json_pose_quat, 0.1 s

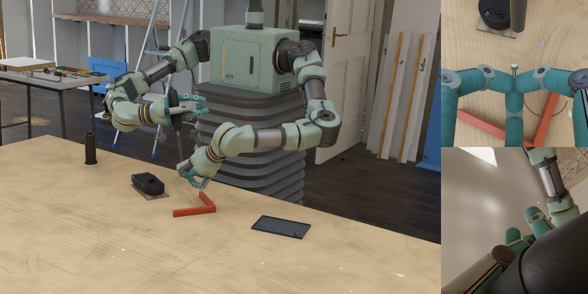R 449 99 302, -42 88 20, -91 -40 -13, 28, tips 0 27 135, 14 13 156, -17 8 154. L 498 101 91, -12 -72 -68, -91 -20 37, 0, tips 0 8 131, 7 -4 131, -6 -4 132. Base. Camera 1760 1157 689, -77 -57 -29, -60 80 3
{"right": {"position": [0.449, 0.099, 0.302], "rotation": [0.457, -0.557, 0.300, 0.625], "gripper": 0.028, "thumb": [0.000, 0.027, 0.135], "index": [0.014, 0.013, 0.156], "middle": [-0.017, 0.008, 0.154]}, "left": {"position": [0.498, 0.101, 0.091], "rotation": [0.361, 0.756, -0.520, 0.170], "gripper": 0.000, "thumb": [0.000, 0.008, 0.131], "index": [0.007, -0.004, 0.131], "middle": [-0.006, -0.004, 0.132]}, "base": [0.000, 0.000, 0.000]}

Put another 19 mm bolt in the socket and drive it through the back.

{"right": {"position": [0.449, 0.102, 0.295], "rotation": [0.453, -0.561, 0.302, 0.624], "gripper": 0.030, "thumb": [0.003, 0.036, 0.127], "index": [0.013, 0.009, 0.155], "middle": [-0.017, 0.005, 0.155]}, "left": {"position": [0.496, 0.088, 0.095], "rotation": [0.358, 0.756, -0.521, 0.172], "thumb": [0.000, 0.006, 0.131], "index": [0.005, -0.003, 0.129], "middle": [-0.004, -0.002, 0.130]}}
